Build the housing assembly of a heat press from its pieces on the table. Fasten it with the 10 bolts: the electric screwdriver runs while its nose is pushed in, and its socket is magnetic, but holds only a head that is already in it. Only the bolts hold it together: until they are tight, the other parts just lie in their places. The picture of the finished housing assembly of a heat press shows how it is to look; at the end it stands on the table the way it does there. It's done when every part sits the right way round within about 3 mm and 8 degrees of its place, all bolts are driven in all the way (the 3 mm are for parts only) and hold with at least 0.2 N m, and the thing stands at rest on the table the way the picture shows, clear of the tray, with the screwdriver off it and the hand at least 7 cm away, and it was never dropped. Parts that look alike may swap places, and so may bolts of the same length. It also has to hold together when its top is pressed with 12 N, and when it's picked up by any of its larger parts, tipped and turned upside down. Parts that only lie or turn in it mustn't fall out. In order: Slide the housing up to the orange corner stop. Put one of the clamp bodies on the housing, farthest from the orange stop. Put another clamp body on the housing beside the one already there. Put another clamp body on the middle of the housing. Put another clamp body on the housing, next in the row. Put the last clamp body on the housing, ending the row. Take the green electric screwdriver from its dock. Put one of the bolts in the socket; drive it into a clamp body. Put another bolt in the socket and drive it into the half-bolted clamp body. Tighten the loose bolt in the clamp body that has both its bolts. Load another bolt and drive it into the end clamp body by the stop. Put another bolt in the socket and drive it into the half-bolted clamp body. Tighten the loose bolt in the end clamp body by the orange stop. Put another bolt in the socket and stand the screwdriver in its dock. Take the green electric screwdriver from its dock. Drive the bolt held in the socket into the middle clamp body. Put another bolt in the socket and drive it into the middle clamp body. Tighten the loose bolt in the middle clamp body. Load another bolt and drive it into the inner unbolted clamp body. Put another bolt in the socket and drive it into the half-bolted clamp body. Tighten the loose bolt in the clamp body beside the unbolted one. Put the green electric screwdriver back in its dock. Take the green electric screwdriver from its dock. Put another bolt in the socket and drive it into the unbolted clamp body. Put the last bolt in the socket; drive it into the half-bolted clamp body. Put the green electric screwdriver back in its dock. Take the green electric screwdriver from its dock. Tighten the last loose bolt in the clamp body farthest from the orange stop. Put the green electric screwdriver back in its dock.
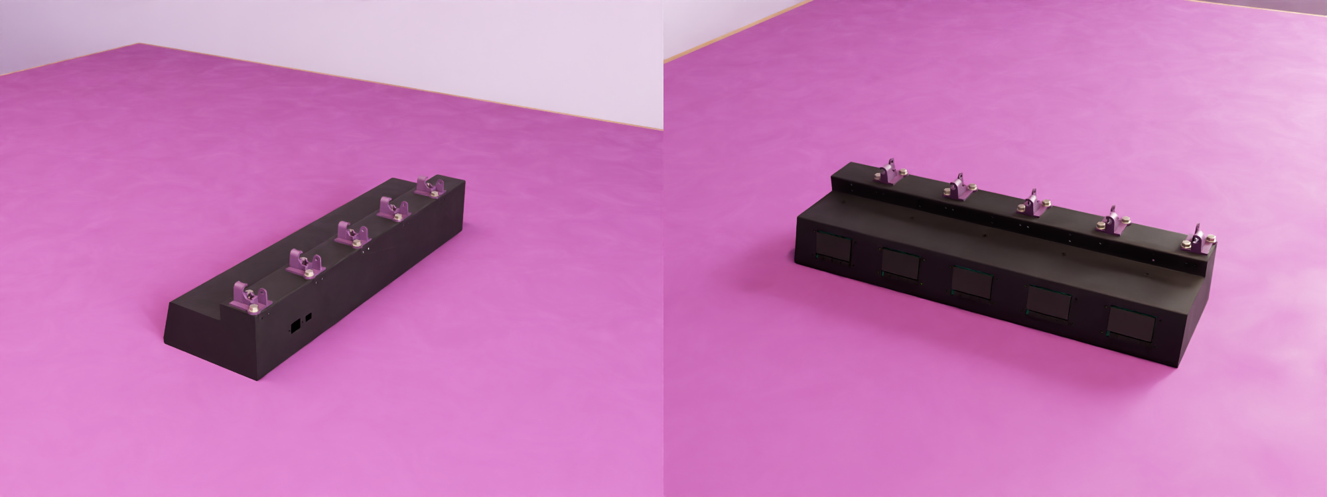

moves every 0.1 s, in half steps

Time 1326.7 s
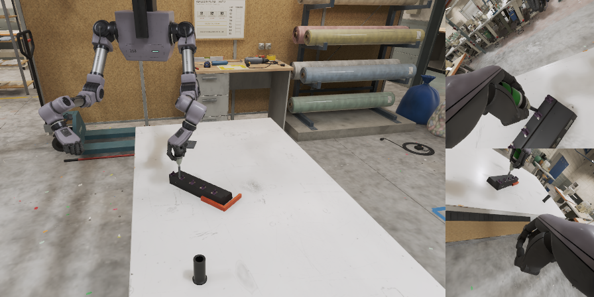C527 R336675565500600500585500448000t515541608i521550610m505543570r489541562l473538556e330627653 L455669556505600506584492554027t514475624i522433625m505432625r488457556l472460551e461621642

L500502503i500516495
L499504504i500516495
L499504504i500516495
L500506503i500516495
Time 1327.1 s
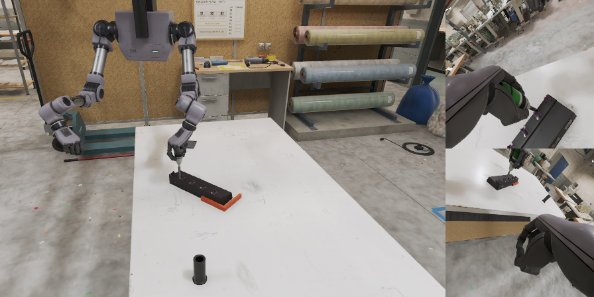C527 R336675565500600500585500448000t515541608i521550610m505543570r489541562l473538556e330627653 L455669557505600506584493554027t514475624i522433625m505432625r488457556l472460551e461622643

L500510503i500516495
L500512503i500516495m499516494
L500512503i500516495m499516494
L500512503i500516495m499516494
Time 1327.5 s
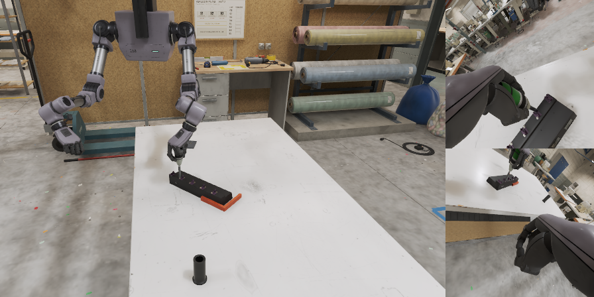C527 R336675565500600500585500448000t515541608i521550610m505543570r489541562l473538556e330627653 L455670556505600506584493554027t514475624i522433625m505432625r488457556l472460551e461622643

L499514504i500516495m499516494
L500514506t503469489i500516495m499516493
Li500516495m499516493
L502510504i500516495m499516493
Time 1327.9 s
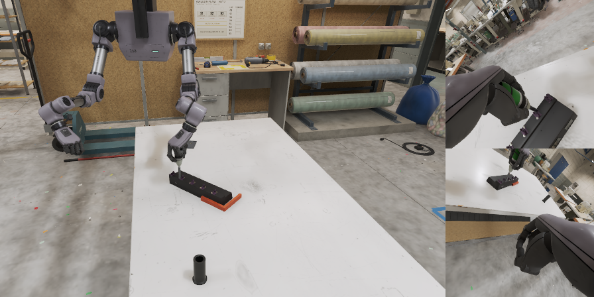C527 R336675565500600500585500448000t515541608i521550610m505543570r489541562l473538556e330627653 L455671556505600505584493554027t514475624i522433625m505432625r488457556l472460551e461622643

Li500516495m499516494
L500510506t503468488i500517495m499517493
Li500517495m499517493
Li500517495m499517493
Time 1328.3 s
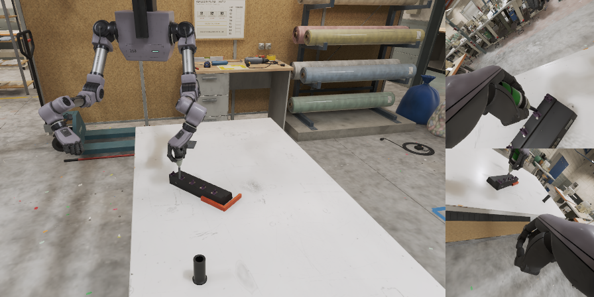C527 R336675565500600500585500448000t515541608i521550610m505543570r489541562l473538556e330627653 L455671556505600505584493554027t514475624i522433625m505432625r488457556l472460551e461622643

Li500517494m499517493
Li500517494m499517493
Li500516495m499516494
Lt500468488i500517495m499517493
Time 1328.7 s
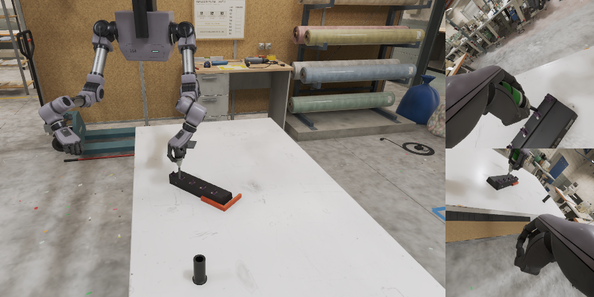C527 R336675565500600500585500448000t515541608i521550610m505543570r489541562l473538556e330627653 L455671556505600505583493555027t516474624i522433625m505432625r488457556l472460551e461622644

Lt500466487i500518494m499518493
Li500518494
Li500518494
Lt501467488i500517495m499518493
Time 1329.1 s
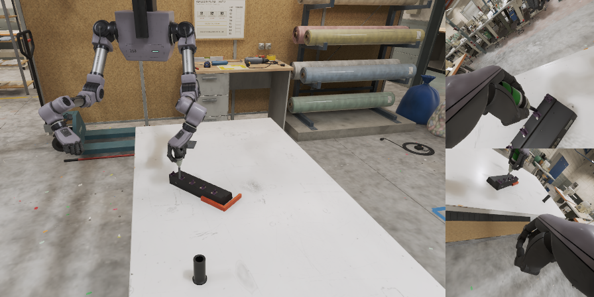C527 R336675565500600500585500448000t515541608i521550610m505543570r489541562l473538556e330627653 L455671556505600505584493554027t515474624i522433625m505432625r488457556l472460551e461622643

Lt501468488i500517495m499517493
Lt501469489i500516495m499517493
Lt501470489i500516495m499516493
Li500516496m499516494
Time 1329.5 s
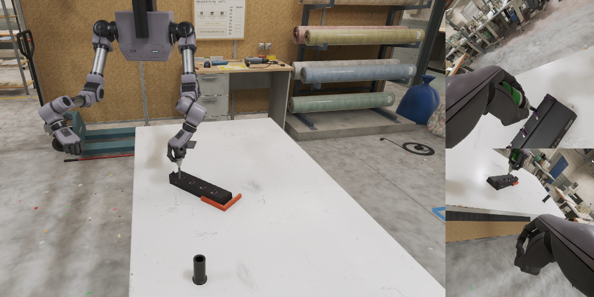C527 R336675565500600500585500448000t515541608i521550610m505543570r489541562l473538556e330627653 L455671557505600505584493554027t515475624i522433625m505432625r488457556l472460551e461622643

Lt501471490i500515495m499516494
Lt501469489i500516495m499517493
Lt501470489i500516495m499516493
Lt501471490i500515496m499516494
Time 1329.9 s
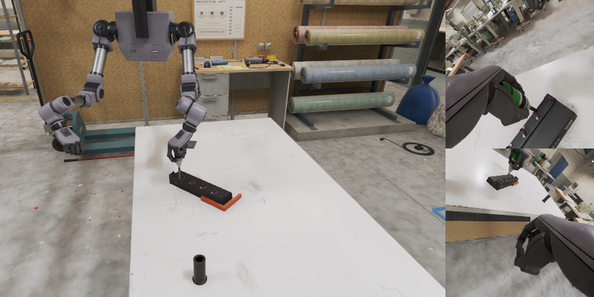C527 R336675565500600500585500448000t515541608i521550610m505543570r489541562l473538556e330627653 L455671557505600505584493554027t515475624i522433625m505432625r488457556l472460551e461622643

Li500515495m499516494
Lt501470489i500516495m499516494
Lt501469489i500516495m499517493
Li500516495m499517493
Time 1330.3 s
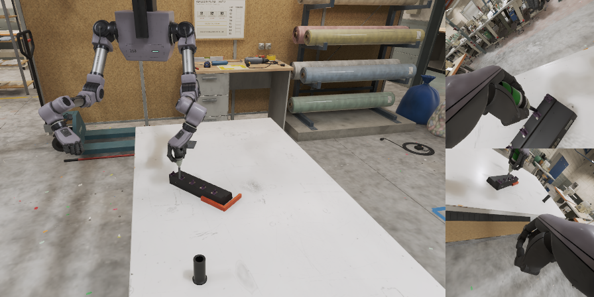C527 R336675565500600500585500448000t515541608i521550610m505543570r489541562l473538556e330627653 L455671557505600505584493554027t515475624i522433625m505432625r488457556l472460551e461622643

Li500517494m499517493
Li500517494m499517493
Li500516495
Lt501468488i500517495m499517493
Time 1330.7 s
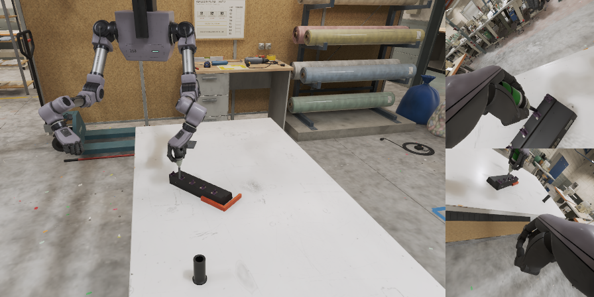C527 R336675565500600500585500448000t515541608i521550610m505543570r489541562l473538556e330627653 L455671557505600505584493554027t515475624i522433625m505432625r488457556l472460551e461622643

Lt501467488i500517495m499518493
L502508504i500517495m499518493
L502506504t501468488i500517495m499517493
L501504501t501470489i500516495m499517493
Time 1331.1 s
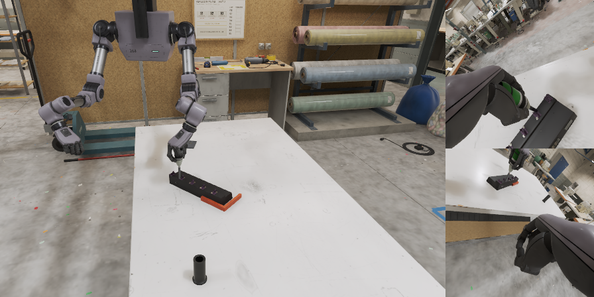C527 R336675565500600500585500448000t515541608i521550610m505543570r489541562l473538556e330627653 L455671557505600506584493554027t515475624i522433625m505432625r488457556l472460551e461622643

L501500501i500515495m499516494
L500498500i500516495m499516493
L500498500501500499500i500516495m499517493
L494500497503500494500t501469489i500516495m499517493
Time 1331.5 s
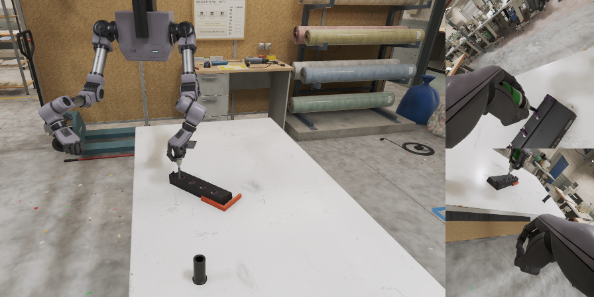C527 R336675565500600500585500448000t515541608i521550610m505543570r489541562l473538556e330627653 L455670556505600506584492554027t515475624i522433625m505432625r488457556l472460551e461622643

L486502495505500486500i500516495m499517493
L478502494506500478500i500516495m499517493
L474504496506500476500t501470489i500516495
L473506494506500476500t500471490i500515495m499516494
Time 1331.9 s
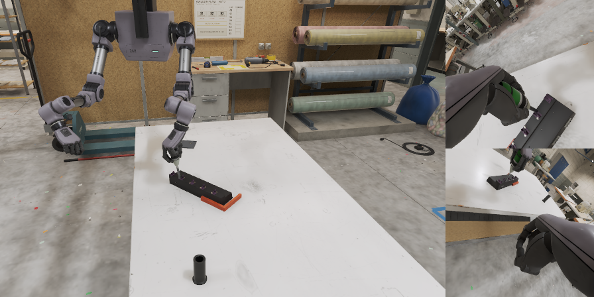C527 R336675565500600500585500448000t515541608i521550610m505543570r489541562l473538556e330627653 L450670555520597510581478554027t515475624i522433625m505432625r488457556l472460551e453620640

L474506493507500474500t501470489i500516495m499516493
L473506492507500474500t501469489i500516495m499517493
L473508492507500474500i500516495m499517493
L476506494506500476500i500516495m499517493
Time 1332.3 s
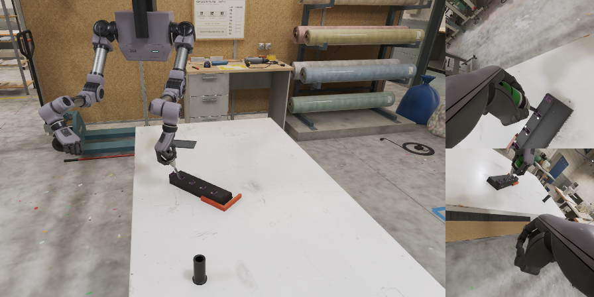C527 R336675565500600500585500448000t515541608i521550610m505543570r489541562l473538556e330627653 L445671554537591516575460552027t514475624i522433625m505432625r488457556l472460551e443615636

L481506497503500481500t501470489i500516495m499517493
L490502499502502489500i500515495m499516493
L497496497t501471490i500515495m499516494
L497490497i500515495m499516494
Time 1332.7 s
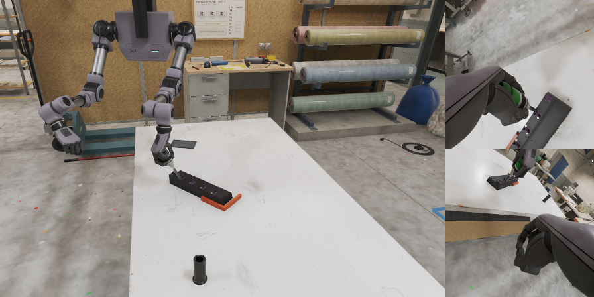C527 R336675565500600500585500448000t515541608i521550610m505543570r489541562l473538556e330627653 L444672553544588517573454551028t514475624i522433625m505431625r488457556l472460551e438612634

L497482497i500515495m499517494
L494480497i500515496m499517494
L493480499i500515495m499517493
L493486499i500515495m499516493
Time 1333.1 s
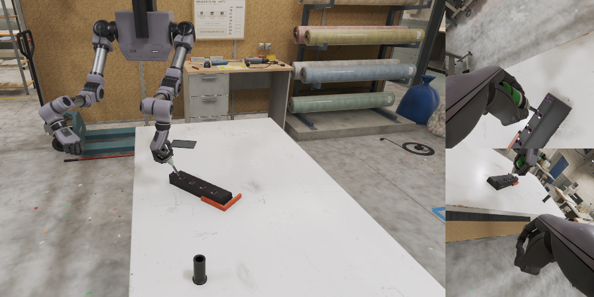C527 R336675565500600500585500448000t515541608i521550610m505543570r489541562l473538556e330627653 L442668553544588517573454551028t514475624i522433625m505432625r488457556l472460551e437612634

L496492499t501472491i500515496m499516494
Li500514496m499516494
L501498499i500514496m499516494
Lt501473491i500514496m499515494
Lt501474492i500514496m499515495
Lt502473491i500514496m499516494
Lt502471490i500515495m499516493
Li500515495m499516493
Lt502470489i500516495m499517493
Lt502469489i500516495m499517493
Li500516495m499518493
Li500516495m499517493
Li500516495m499517493
Li500516495m499517493
Li500516495m499517493
Li500516495m499517493
Li500516495m499517493
Li500516495m499517493
Li500516495m499517493
Li500516495m499517493
Lt503470489i500516495m499517493
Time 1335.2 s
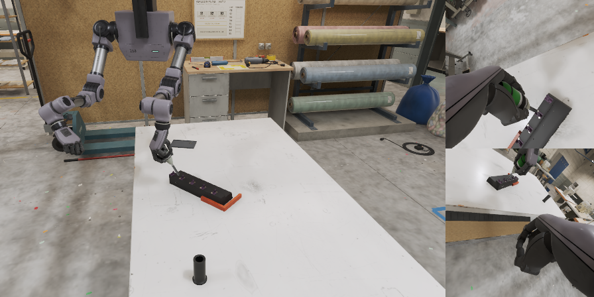C527 R336675565500600500585500448000t515541608i521550610m505543570r489541562l473538556e330627653 L442668553544588517573454551028t514475624i522433625m505432625r488457556l472460551e437612634

Li500516495m499517493
Li500516495m499517493
Lt503469489i500516495m499517493
Li500516495m499517493
Li500516495m499517493
Li500516495m499517493
Lt502470489i500516495m499517493
Li500515495m499517493
Li500515495m499517493
Li500515495m499517493
Li500516495m499517493
Li500516495m499517493
Li500516495m499517493
Li500516495m499517493
Li500516495m499517493
Li500516495m499517493
Li500516495m499517493
Li500516495m499517493
Li500516495m499517493
Li500515495m499517493
Li500515495m499517493
Li500516495m499517493
Li500516495m499517493
Li500516495m499517493
Li500516495m499517493
Li500516495m499517493
Li500516495m499517493
Li500516495m499517493
Li500516495m499517493
Li500516495m499517493
Li500515495m499517493
Li500515495m499517493
Li500516495m499517493
Li500516495m499517493
Li500516495m499517493
Li500516495m499517493
Li500516495m499517493
Li500516495m499517493
Li500516495m499517493
Li500516495m499517493
Li500516495m499517493
Li500515495m499517493
Li500515495m499517493
Li500516495m499517493
Li500516495m499517493
Li500516495m499517493
Li500516495m499517493
Li500516495m499517493
Li500516495m499517493
Li500516495m499517493
Li500516495m499517493
Li500516495m499517493
Li500516495m499517493
Li500516495m499517493
Li500516495m499517493
Li500515495m499517493
Li500515495m499517493
Li500516495m499517493
Li500516495m499517493
Li500516495m499517493
Li500516495m499517493
Li500516495m499517493
Li500516495m499517493
Li500516495m499517493
Li500516495m499517493
Li500516495m499517493
Li500516495m499517493
Li500516495m499517493
Li500516495m499517493
Li500516495m499517493
Li500516495m499517493
Li500516495m499517493
Li500516495m499517493
Li500516495m499517493
Li500516495m499517493
Li500516495m499517493
Li500516495m499517493
Li500516495m499517493
Li500516495m499517493
Li500516495m499517493
Li500516495m499517493
Li500516495m499517493
Li500516495m499517493
Li500516495m499517493
Li500516495m499517493
Li500516495m499517493
Li500516495m499517493
Li500516495m499517493
Li500516495m499517493
Li500516495m499517493
Li500516495m499517493
Li500516495m499517493
Li500516495m499517493
Li500516495m499517493
Li500516495m499517493
Li500516495m499517493
Li500516495m499517493
Li500516495m499517493
Li500516495m499517493
Li500516495m499517493
Lt503470490i500516495m499517493
Li500516495m499517493
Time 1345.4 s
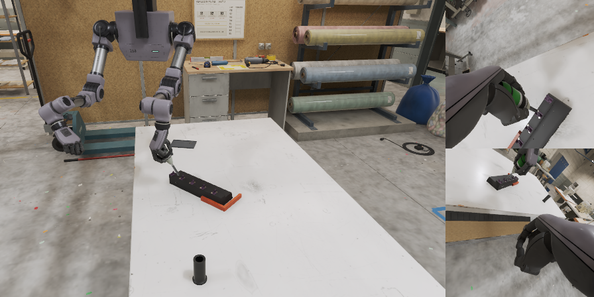C527 R336675565500600500585500448000t515541608i521550610m505543570r489541562l473538556e330627653 L442668553544588517573454551027t514475624i522433625m505432625r488457556l472460551e437612634

Li500516495m499517493
Lt502471490i500515495m499516493
Lt502472491i500515496m499516494
Lt502473491i500514496m499516494
Lt502472490i500515495m499516493
Lt502473491i500515495m499516494
Li500515495m499516494
Lt502471490i500515495m499517493
Lt502470490i500516495m499517493
Li500516495m499517493
Li500516495m499517493
Li500515495m499517493
Lt502471490i500515495m499517493
Li500515495m499516493
Li500515495m499516493
Li500515495m499517493
Lt502470489i500516495m499517493
Li500516495m499517493
Li500516495m499517493
Li500516495m499517493
Li500516495m499517493
Li500516495m499517493
Li500516495m499517493
Li500516495m499517493
Li500516495m499517493
Li500516495m499517493
Li500516495m499517493
Li500516495m499517493
Li500516495m499517493
Li500516495m499517493
Li500516495m499517493
Li500516495m499517493
Li500516495m499517493
Li500516495m499517493
Li500516495m499517493
Li500516495m499517493
Li500516495m499517493
Li500516495m499517493
Li500516495m499517493
Li500516495m499517493
Li500516495m499517493
Li500516495m499517493
Li500516495m499517493
Li500516495m499517493
Li500516495m499517493
Li500516495m499517493
Li500516495m499517493
Li500516495m499517493
Li500516495m499517493
Li500516495m499517493
Li500516495m499517493
Li500516495m499517493
Li500516495m499517493
Li500516495m499517493
Li500516495m499517493
Li500516495m499517493
Li500516495m499517493
Li500516495m499517493
Li500516495m499517493
Li500516495m499517493
Li500516495m499517493
Li500516495m499517493
Li500516495m499517493
Li500516495m499517493
Li500516495m499517493
Li500516495m499517493
Li500516495m499517493
Li500516495m499517493
Li500516495m499517493
Li500516495m499517493
Li500516495m499517493
Li500516495m499517493
Li500516495m499517493
Li500516495m499517493
Li500516495m499517493
Li500516495m499517493
Li500516495m499517493
Li500516495m499517493
Li500516495m499517493
Li500516495m499517493
Li500516495m499517493
Li500516495m499517493
Li500516495m499517493
Li500516495m499517493
Li500516495m499517493
Li500516495m499517493
Li500516495m499517493
R497498503500504500500 L499492499i500516495m499517493
R495496506500508500500 L499484499i500516495m499517493
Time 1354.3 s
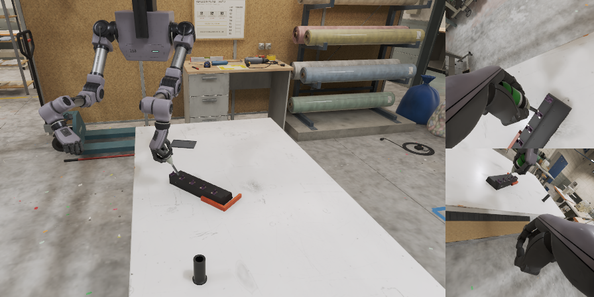C527 R335675566500600500584500446000t515541608i521550610m505543570r489541562l473538556e330627654 L442667553544588517573454551027t514475624i522433625m505432625r488457556l472460551e437612634

R488492511500516500500 L499472499500498500500i500516495m499517493
R481488515500524500500 L499462499i500516495m499517493
R475484518500528500500 L503458497499496504500i500516495m499517493
R474484520500532500500 L504462496496494507500i500516495m499517493
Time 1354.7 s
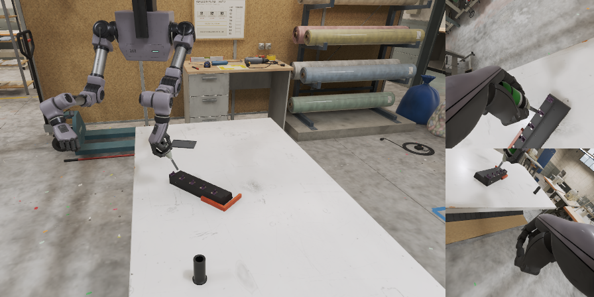C527 R331672569500600500573500432000t515541608i521550610m505543570r489541562l473538556e328631660 L442659553542589517572456553027t514475624i522433625m505432625r488457556l472460551e437612634

R473484521500534500500 L508470491496490510500i500516495m499517493
R473482521500534500500 L508478491495488514500i500516495m499517493
R473482521500532500500 L511480491494488516500i500516495m499517493
R474482523500532500500 L511484494494486516500i500516495m499517493
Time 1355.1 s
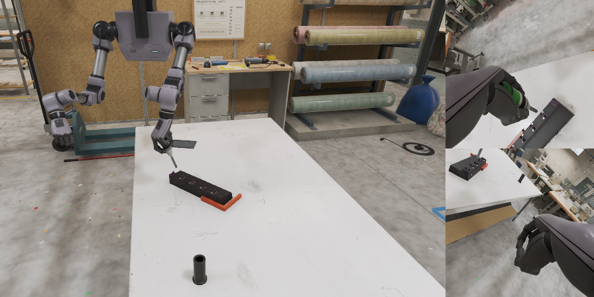C527 R325668574500600500554500416000t515541608i521550610m505543570r489541562l473538556e325634669 L444655551531594517572466561027t514475624i522433625m505432625r488457556l472460551e441613634

R471484523500534500500 L510484492492486515500i500516495m499517493
R470484524500534500500 L508486491492486515500i500516495m499517493
R471484523500532500500 L508486491494486516500i500516495m499517493
R471484523500534500500 L509486490494486516500i500516495m499517493
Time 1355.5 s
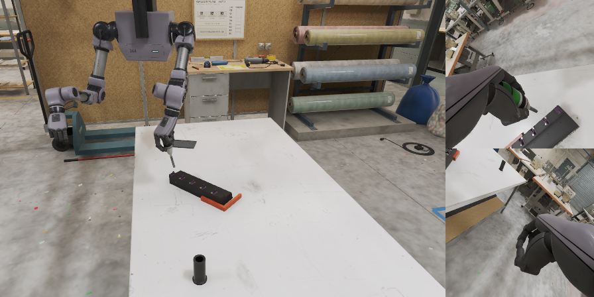C527 R319664579500600500531500405000t515541608i521550610m505543570r489541562l473538556e323636677 L445653549518597514568477570027t514475624i522433625m505432625r488457556l472460551e445615635

R473484524500534500500 L509486490494488516500i500516495m499517493
R473482524500532500500 L508488491494488516500i500516495m499517493
R474484523500530500500 L508490494494486513500i500516495m499517493
R475488518500528500500 L505490494494488513500i500516495m499517493
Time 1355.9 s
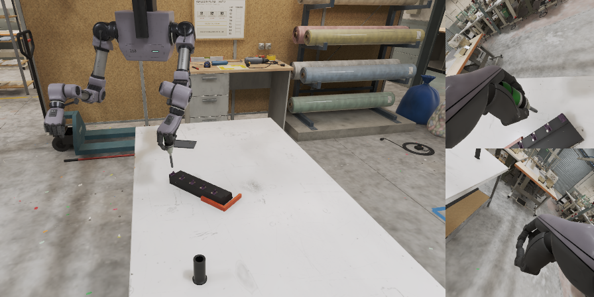C527 R313661584501600500507500400000t515541608i521550610m505543570r489541562l473538556e321637683 L446651548506599511563487577027t514475624i522433625m505432625r488457556l472460551e450616636

R481490515501522501500 L504492496495492512500i500516495m499517493
R491492510501516501500 L504492496496494507500i500516495m499517493
R497496506 Li500516495m499517493
R499498501500502500500 Li500516495m499517493
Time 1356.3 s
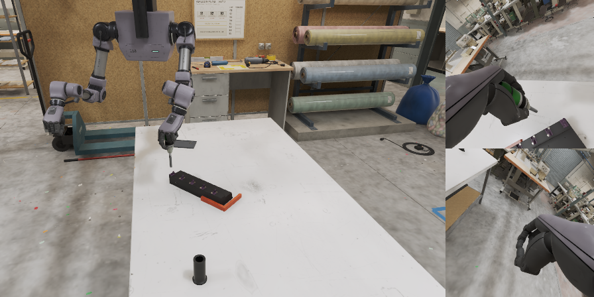C527 R311660586500600500497500400000t515541608i521550610m505543570r489541562l473538556e321638686 L447650547501600509560492579027t514475624i522433625m505432625r488457556l472460551e452618638

L500498500i500516495m499517493
Lt502471490i500516495m499517493
Li500516495m499517493
Li500515495m499517493
Li500515495m499517493
Li500515495m499516493 B501500500
Li500515495m499516493 B506502500
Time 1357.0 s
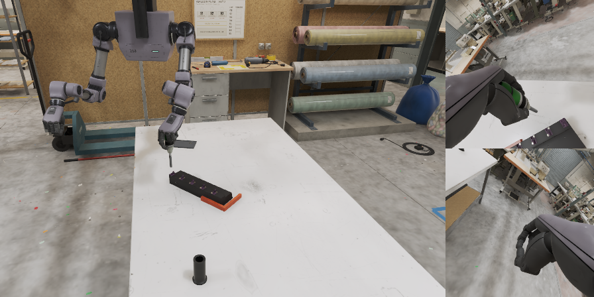C527 R311659586500600500497500400000t515541608i521550610m505543570r489541562l473538556e321638686 L447650547501600509560492579027t514475624i522433625m505432625r488457556l472460551e452618637

R501500499 Li500515495m499517493 B513505500
Li500515495m499517493 B522508500
Li500516495m499517493 B529510501
Li500515495m499517493 B536512501
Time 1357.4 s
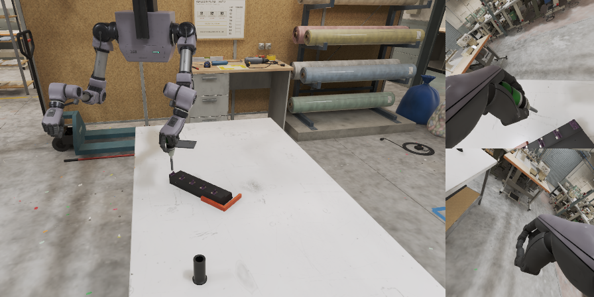C527 R314660577500600500497500400000t515541608i521550610m505543570r489541562l473538556e324638677 L449650539501600509560492579027t514475624i522433625m505432625r488457556l472460551e455618629

Li500515495m499517493 B543515500
Li500515495m499517493 B549517500
Li500515495m499517493 B555519501
Li500515495m499517493 B559520501
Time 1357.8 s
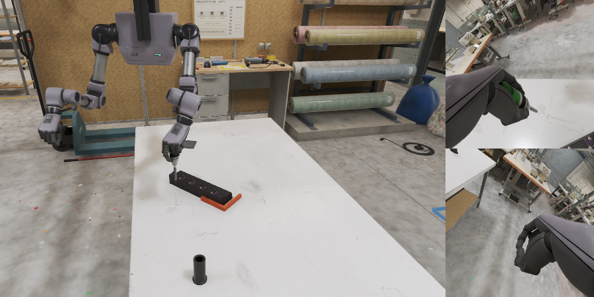C527 R321660557500600500498500400000t515541608i521550610m505543570r489541562l473538556e330638656 L456650518501600509560492579027t514475624i522433625m505432625r488457556l472460551e461618608

Li500515495m499517493 B563522501
Li500515495m499517493 B565522501
Li500515495m499517493 B566523501
Li500515495m499517493 B567523500
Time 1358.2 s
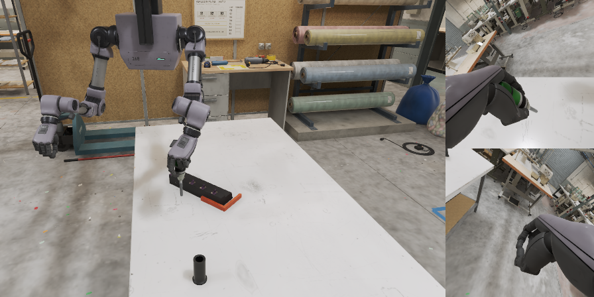C527 R330660528500600500498500400000t515541608i521550610m505543570r489541562l473538556e339638628 L466650490501600509560492580027t514475624i522433625m505432625r488457556l472460551e471618580

Li500515495m499517493 B566523500
Li500515495m499517493 B564522501
Li500515495m499517493 B564522501
Li500515495m499517493 B560521501
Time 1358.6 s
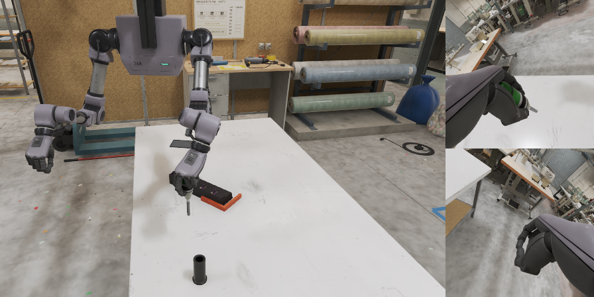C527 R340660499500600500498500400000t515541608i521550610m505543570r489541562l473538556e348638599 L475650461501600509560492580027t514475624i522433625m505432625r488457556l472460551e480618552

Li500515495m499517493 B556519501
Li500515495m499517493 B550517501
Li500515495m499517493 B544515500
Li500515495m499517493 B539514500
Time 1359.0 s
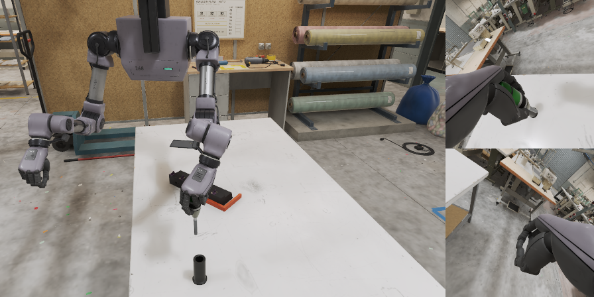C527 R347659476500600500498500400000t515541608i521550610m505543570r489541562l473538556e356638576 L483650439501600509560492580027t514475624i522433625m505432625r488457556l472460551e487618529

Li500515495m499517493 B533511500
Li500515495m499517493 B524508501
Li500515495m499517493 B516506501
Li500515495m499517493 B509503500
